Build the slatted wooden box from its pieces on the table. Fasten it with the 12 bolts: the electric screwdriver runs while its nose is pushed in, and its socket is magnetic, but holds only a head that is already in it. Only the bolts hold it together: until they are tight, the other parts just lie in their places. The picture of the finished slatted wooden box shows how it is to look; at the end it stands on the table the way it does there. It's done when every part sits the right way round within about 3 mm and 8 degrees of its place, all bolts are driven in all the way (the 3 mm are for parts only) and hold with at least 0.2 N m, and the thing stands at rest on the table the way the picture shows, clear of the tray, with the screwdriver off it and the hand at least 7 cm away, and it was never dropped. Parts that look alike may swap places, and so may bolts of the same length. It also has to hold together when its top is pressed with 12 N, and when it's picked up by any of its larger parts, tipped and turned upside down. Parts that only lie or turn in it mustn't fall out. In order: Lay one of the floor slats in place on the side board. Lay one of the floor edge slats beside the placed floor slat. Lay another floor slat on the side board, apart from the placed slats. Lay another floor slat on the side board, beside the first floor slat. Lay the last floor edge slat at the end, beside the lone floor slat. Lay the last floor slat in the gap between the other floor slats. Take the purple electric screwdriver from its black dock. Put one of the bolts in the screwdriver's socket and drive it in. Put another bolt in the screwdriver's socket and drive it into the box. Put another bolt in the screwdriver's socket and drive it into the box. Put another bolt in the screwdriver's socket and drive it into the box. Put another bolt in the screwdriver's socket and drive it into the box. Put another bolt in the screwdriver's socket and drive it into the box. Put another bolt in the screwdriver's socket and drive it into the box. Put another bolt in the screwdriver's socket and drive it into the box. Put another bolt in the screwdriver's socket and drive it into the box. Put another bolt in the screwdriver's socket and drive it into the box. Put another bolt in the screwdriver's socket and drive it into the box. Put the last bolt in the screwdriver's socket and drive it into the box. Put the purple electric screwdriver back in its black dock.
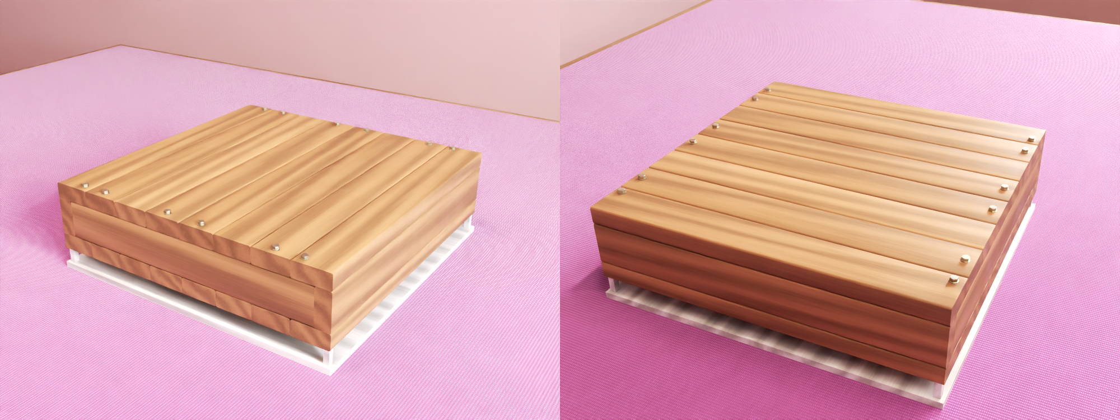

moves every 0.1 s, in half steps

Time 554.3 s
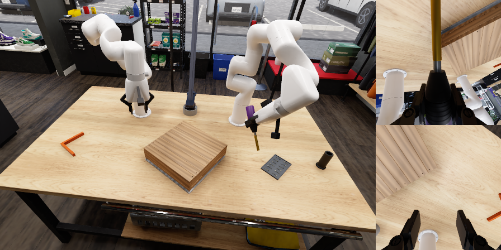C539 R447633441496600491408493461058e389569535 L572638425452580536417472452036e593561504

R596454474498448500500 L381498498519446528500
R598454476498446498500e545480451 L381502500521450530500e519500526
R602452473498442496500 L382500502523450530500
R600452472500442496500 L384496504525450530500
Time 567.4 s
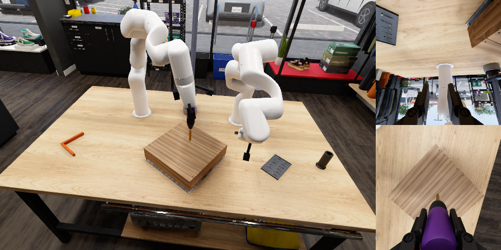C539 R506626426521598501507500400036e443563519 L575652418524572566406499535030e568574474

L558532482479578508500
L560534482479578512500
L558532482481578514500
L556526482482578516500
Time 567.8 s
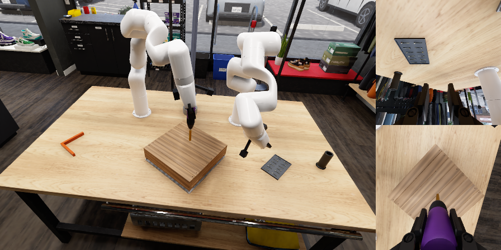C539 R506626426521598501507500400036e443563519 L588659414545582537437499578030e575566486

L555526484486578520500
L557526484488576521500
L557528484490576521500
L553526484492576523500
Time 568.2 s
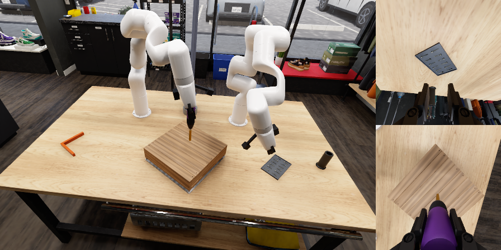C539 R506626426521598501507500400036e443563519 L599664411543590507487499599030e587561500

L553526484496576523500
L550526483500574522500
L550526483504576522500
L554524482506574523500
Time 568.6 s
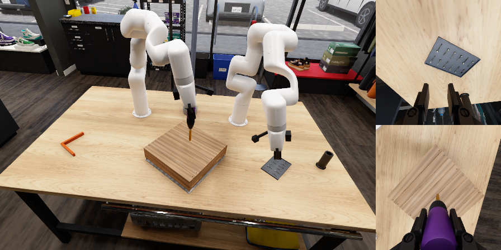C539 R506626426521598501507500400036e443563519 L610669408527596491539498592030e593560506

L547530485506566519500
L539534488506554515500
L527536493505538510500
L522532496503524506500
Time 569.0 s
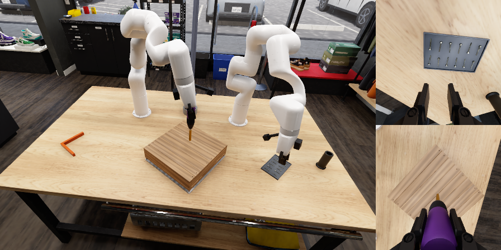C539 R506626426521598501507500400036e443563519 L618676406513598489568499573030e592561500

L508526499500512502500
L504518500
L498510500
L498504500
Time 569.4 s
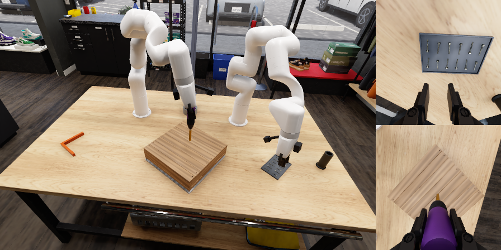C539 R506626426521598501507500400036e443563519 L618680405513598488570500571030e590562497

hold
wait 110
L500500500500500500479
L500504500
L500510498
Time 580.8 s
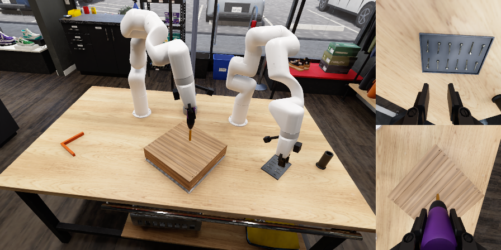C539 R506626426521598501507500400036e443563519 L618680405513598488570500571028e590562496

L500522498e482506478
L500532498500502500500
L498540498
L500546498500502500500
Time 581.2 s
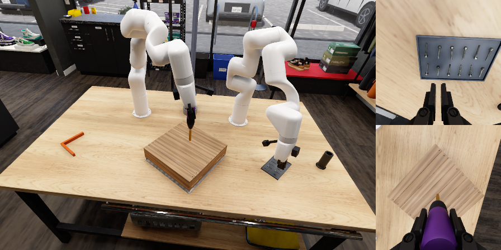C539 R506626426521598501507500400036e443563519 L618687405512599488571500571008e585563490

L500544498
L502538500500502498500
L500528500
L498516500
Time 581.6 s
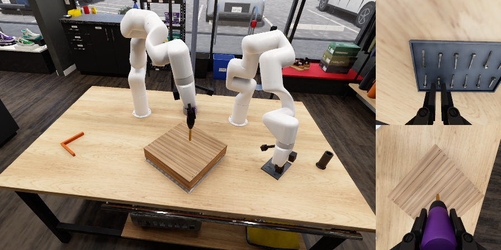C539 R506626426521598501507500400036e443563519 L618694405513598488572499570008e582566483

hold
hold
L500500500
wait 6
L500504498
L500508498
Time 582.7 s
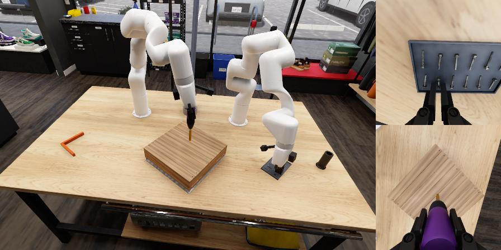C539 R506626426521598501507500400036e443563519 L618695405513598488572499570008e582567482

L500508500
L500506502
L500506500
L500508500
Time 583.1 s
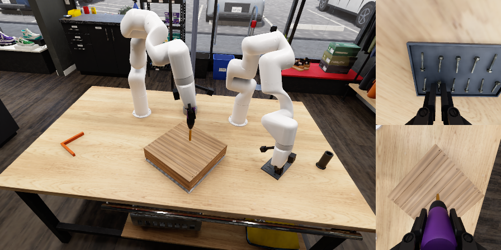C539 R506626426521598501507500400036e443563519 L618697405513598488572499570008e582567481

L500506498
L498506500
R500500500 L500500500
hold
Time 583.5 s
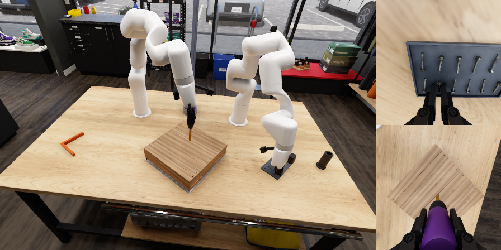C539 R506626426521598501507500400036e443563519 L618697405513598488572499570008e582567480

hold
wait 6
L500500502500500500492
hold
hold
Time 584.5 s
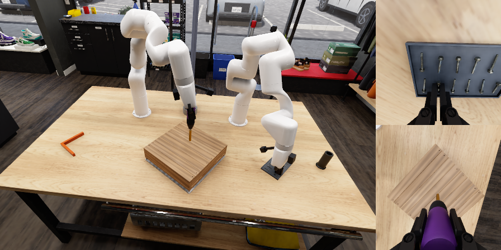C539 R506626426521598501507500400036e443563519 L618697405513598488572499570004e582567481

L498500498
hold
hold
hold
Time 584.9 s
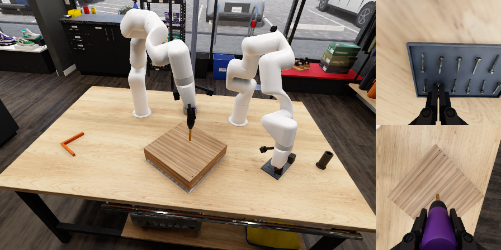C539 R506626426521598501507500400036e443563519 L618697405513598488572499570002e582567481

hold
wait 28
R506490499500502500500 L498500502500500502500
R516480498500504500500 L497498506502500504500
R534464494500508500500 L497500506507500507500
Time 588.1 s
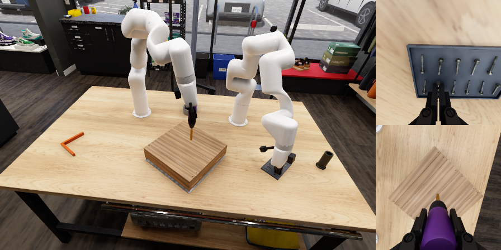C539 R509624425521598501505500400036e444564519 L617697406511599489572500570002e582567481

R547452491500510500500 L496502504511500513500
R557450486500512500500 L498506500516500516500
R557458486500512500500 L498510500516500514500
R549474487500510500500 L498512500511500511500
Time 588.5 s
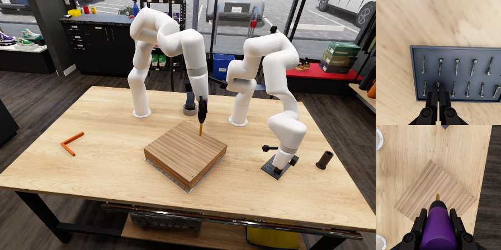C539 R520615423521598499497500400036e455568516 L617697405501600499572500570002e584568479

R539488490500506500500 L500512500
R521500492
R512502495
L498504502
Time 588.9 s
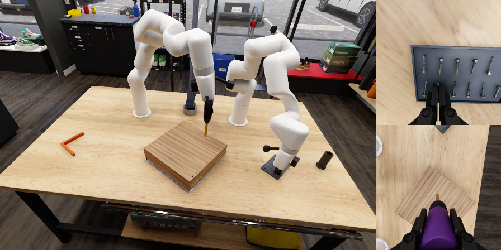C539 R524615422520598499495500400036e460571514 L617697405499600500572500570002e585569477

L496494502502500500500
L485480506508494503500
L471462509515486508500
R500498500 L445452516526476515500
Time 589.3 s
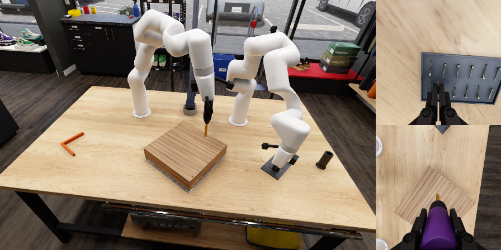C539 R524615422521598499495500400036e460571513 L614694407497600505568499573002e585568480

L422450520535466523500
L402452522540458532500
L396458523542456540500
L392464527541454546500
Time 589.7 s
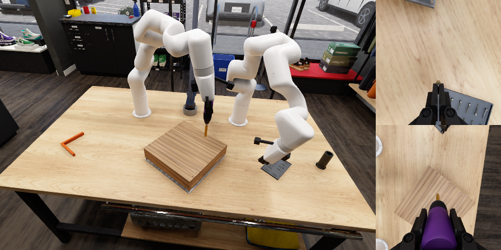C539 R524615422521598499495500400036e460571513 L593684412468591528544488589002e584568480

L390458526537454548500
L390458526533454551500e503504492
L388456522528452553500
L390460522524452556500
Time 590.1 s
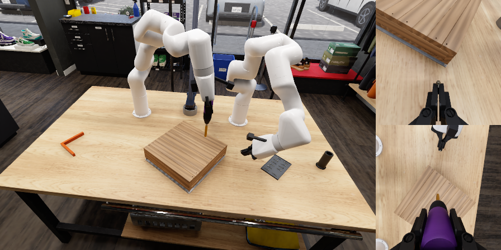C539 R524615422521598499495500400036e460571514 L573676417436570530522479595002e585568478

L390458522518452558500
L390460526514452559500
L396460523508452559500
L398462521504456554500
